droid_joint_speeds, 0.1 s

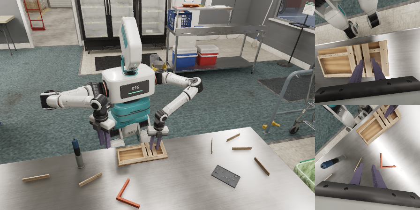R joints 121 58 -102 102 -71 101 -73, 431 -299 262, 0 0 -100, 89 46 0, 32. L joints 101 21 -116 109 -83 57 -111, 372 23 37, -4 -15 -99, 26 95 -16, 32. Torso joints 304. Base. Camera 1246 -464 1035, -72 42 -55, 48 87 3

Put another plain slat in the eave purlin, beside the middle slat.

[-0.07, 0.04, -0.04, 0.08, -0.06, -0.09, 0.02, 0.75, 0.15, 0.02, -0.03, 0.05, 0.14, -0.01, -0.04, 0.75, 0.046, 0.000, 0.000, 0.00]
